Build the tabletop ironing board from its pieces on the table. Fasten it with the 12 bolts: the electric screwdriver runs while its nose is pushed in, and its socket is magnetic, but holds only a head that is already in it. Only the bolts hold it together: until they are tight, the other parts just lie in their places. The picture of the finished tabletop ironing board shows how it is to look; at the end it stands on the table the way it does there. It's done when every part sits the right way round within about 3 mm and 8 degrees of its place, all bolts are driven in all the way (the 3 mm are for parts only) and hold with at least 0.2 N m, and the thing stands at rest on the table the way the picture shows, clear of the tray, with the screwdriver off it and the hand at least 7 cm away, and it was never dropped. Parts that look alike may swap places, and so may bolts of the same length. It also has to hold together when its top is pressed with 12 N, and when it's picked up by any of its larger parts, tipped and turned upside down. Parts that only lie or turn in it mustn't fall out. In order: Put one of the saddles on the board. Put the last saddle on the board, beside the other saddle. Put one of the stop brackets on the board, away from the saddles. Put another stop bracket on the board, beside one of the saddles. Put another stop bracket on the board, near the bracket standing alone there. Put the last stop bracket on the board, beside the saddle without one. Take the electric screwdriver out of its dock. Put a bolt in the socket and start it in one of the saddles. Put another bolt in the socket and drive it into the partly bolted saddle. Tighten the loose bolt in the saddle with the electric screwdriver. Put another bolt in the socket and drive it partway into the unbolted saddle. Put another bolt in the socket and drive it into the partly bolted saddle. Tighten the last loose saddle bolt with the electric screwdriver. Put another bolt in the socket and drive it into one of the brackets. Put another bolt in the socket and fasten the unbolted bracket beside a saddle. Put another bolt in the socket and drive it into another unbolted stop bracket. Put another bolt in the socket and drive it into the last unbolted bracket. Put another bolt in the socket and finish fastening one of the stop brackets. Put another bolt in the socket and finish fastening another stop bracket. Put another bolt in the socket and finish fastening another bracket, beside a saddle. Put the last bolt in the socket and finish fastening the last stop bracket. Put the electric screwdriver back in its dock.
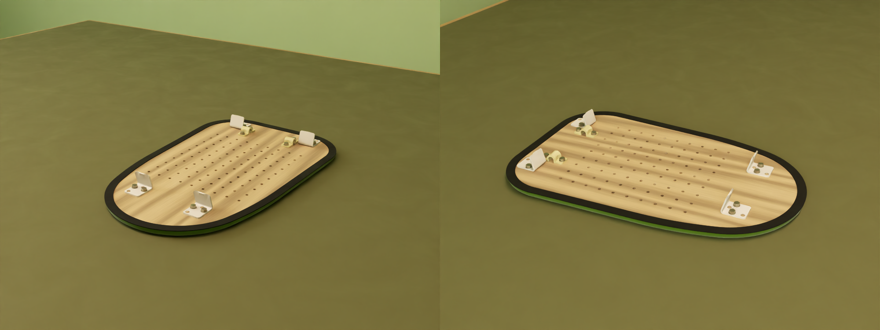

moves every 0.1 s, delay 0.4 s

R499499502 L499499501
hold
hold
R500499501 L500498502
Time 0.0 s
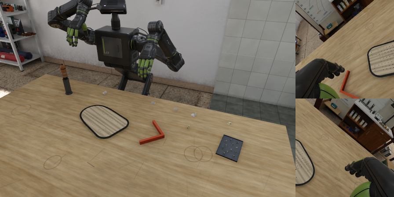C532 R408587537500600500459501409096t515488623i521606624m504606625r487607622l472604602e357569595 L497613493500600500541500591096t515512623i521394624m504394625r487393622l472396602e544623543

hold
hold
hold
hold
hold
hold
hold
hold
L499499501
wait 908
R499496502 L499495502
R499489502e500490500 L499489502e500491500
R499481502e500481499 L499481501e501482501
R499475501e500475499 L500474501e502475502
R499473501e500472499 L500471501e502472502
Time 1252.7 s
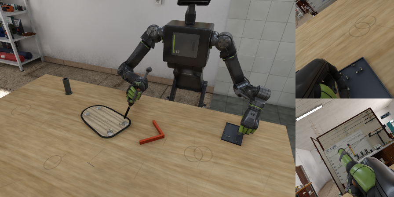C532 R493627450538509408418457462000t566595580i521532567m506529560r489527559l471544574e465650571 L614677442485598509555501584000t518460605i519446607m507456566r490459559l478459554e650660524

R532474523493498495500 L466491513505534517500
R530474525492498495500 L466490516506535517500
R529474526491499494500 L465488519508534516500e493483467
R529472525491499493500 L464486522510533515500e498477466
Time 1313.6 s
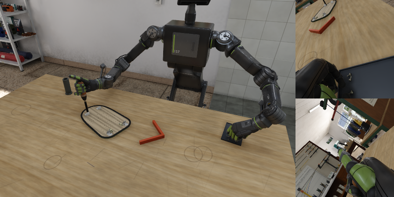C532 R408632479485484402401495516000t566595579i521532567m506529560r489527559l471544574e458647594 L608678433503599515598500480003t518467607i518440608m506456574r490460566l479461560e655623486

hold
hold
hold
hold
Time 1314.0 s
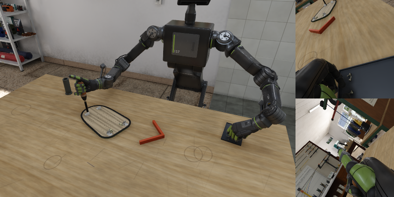C532 R408632479485484402401495516000t566595579i521532567m506529560r489527559l471544574e458647594 L608678433503599515598500480003t518467607i518440608m506456574r490460566l479461560e655623486

hold
hold
hold
hold
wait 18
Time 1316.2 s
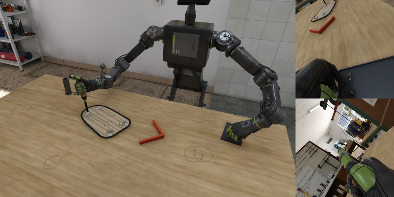C532 R408632479485484402401495516000t566595579i521532567m506529560r489527559l471544574e458647594 L608678433503599515598500480003t518467607i518440608m506456574r490460566l479461560e655623486

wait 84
L500500501500496500500
L501502503500489500500e510505510
L502503504500485500500
L501503504499485500500
L501503502499489500500
L501504501
L500505500
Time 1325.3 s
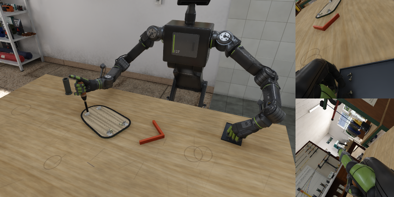C532 R408632479485485402401495516000t566595579i521532567m506529560r489527559l471544574e458647594 L608679434502599515600500493003t518467607i518440608m506456574r490460566l479461560e659624490

R500499501 L500505500
L500504501
L500502501
L500502501
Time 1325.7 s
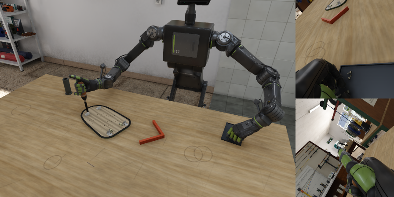C532 R408632479485484402401495516000t566595579i521532567m506529560r489527559l471544574e458647594 L608681434500599515600500503003t518467607i518440608m506456574r490460566l479461560e662624492

hold
L500501501
hold
hold
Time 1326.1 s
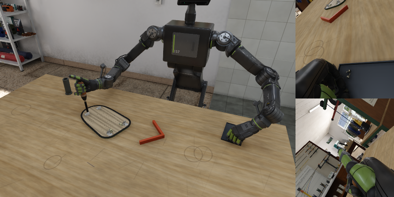C532 R408632480485484402401495516000t566595579i521532567m506529560r489527559l471544574e458647594 L608683434500599515600500503003t518466607i518440608m506456574r490460566l479461560e661625492

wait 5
L500501501t500499499i500501499
L500502501t500497498i500504498m500500498r500500498l500500498
Lt500496498i501505498m500500497r500500497
Lm500500497l501500497
Lt500497500m500500497r500500497
Lt500497500i500501500m500500497r500500497l501499498
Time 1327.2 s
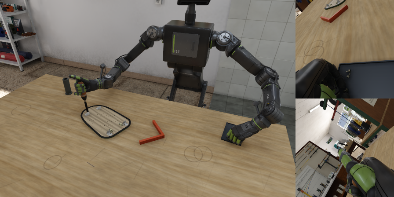C532 R408632480485484402401495516000t566595579i521532567m506529560r489527559l471544574e458647594 L608683434500599515600500503002t518466606i518440607m506456574r490460566l479461560e661625492

Li500501500m500500497l500500498
L500499501t500497499i500501500m500500497r500500497l500500498
Li500502500m500500497l500500498
Lm500500497r499500497l500499498
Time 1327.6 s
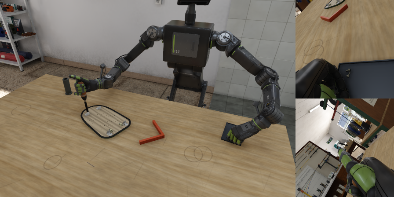C532 R408632480485484402401495516000t566595579i521532567m506529560r489527559l471544574e458647594 L608684434500599515600499503000t518463605i519445606m506456570r491460562l479461556e661625492

Lt500498500m500500497r499499498l500499498
Li500502500l500499498
Lt500498500m500499498r500499499
Lt500497499r500499499l500499499
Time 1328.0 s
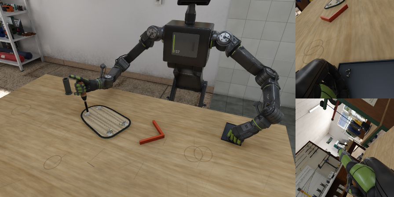C532 R408632479485484402401495516000t566595579i521532567m506529560r489527559l471544574e458647594 L608683434500599515600499503000t518461604i519446606m507456566r491460559l479460554e661625492

Li500502499m500499499r500499499l500499499
Lr500499499
Lr500499499
L500500501
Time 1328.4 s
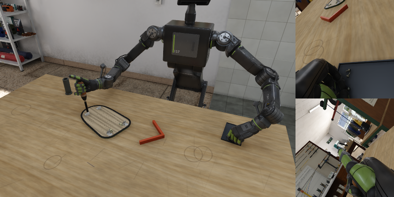C532 R408632480485484402401495516000t566595579i521532567m506529560r489527559l471544574e458647594 L608683434500599515600499503000t518460605i519447606m507456563r490459557l478459552e661625492

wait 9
L500499500t500497499
L500495500m500500501
L500490500i500501500r500500501l500501501
L500484500t500499500m500500502r500500502
L500483500m500501502l501501502
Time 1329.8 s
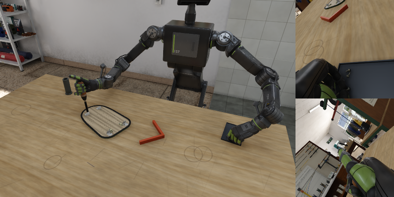C532 R408632480485484402401495516000t566595579i521532567m506529560r489527559l471544574e458647594 L608683434500599515600499503000t518460605i519447606m507455563r490458556l478458551e661625492

L500489501t500498499m500501502r500500502
L500496501m500500502
Lr500501501l500500501
Lm500500501
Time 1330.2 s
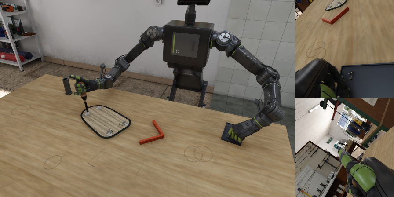C532 R408632480485484402401495516000t566595579i521532567m506529560r489527559l471544574e458647594 L608678433500599515600499503000t518460605i519447607m507455564r490458557l478459552e662623491

hold
hold
hold
hold
hold
